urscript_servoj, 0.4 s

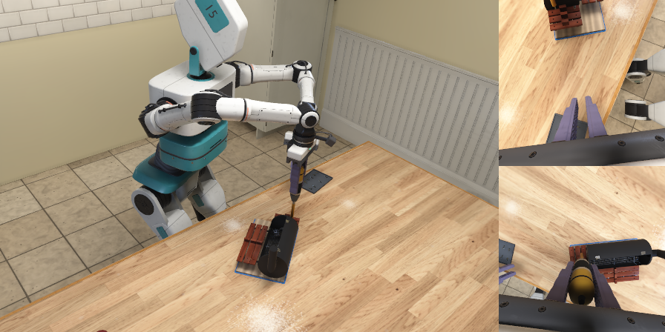R joints 124 19 -124 75 -53 81 43, 533 -135 213, 0 -1 -100, 0 -100 1, 36. L joints 92 46 -97 111 -87 65 -13, 442 101 81, 7 -33 -94, -98 -22 0, 16. Torso joints 286. Base. Camera 935 -1310 1094, -37 75 -55, 88 48 6
servoj([2.1626, 0.3276, -2.1615, 1.3010, -0.9253, 1.4094, 0.7501]) # right
rq_move(183) # right
servoj([1.5990, 0.7962, -1.6906, 1.9407, -1.5141, 1.1374, -0.2254]) # left
rq_move(222) # left
set_torso([0.286])
set_base([0.000, 0.000, 0.0000])

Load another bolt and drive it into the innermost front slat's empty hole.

servoj([2.1618, 0.3292, -2.1623, 1.3060, -0.9272, 1.4043, 0.7534]) # right
rq_move(203) # right
servoj([1.6643, 0.6868, -1.7679, 1.8721, -1.5400, 1.3077, 0.0091]) # left
rq_move(234) # left
set_torso([0.289])
set_base([0.000, 0.000, 0.0003])
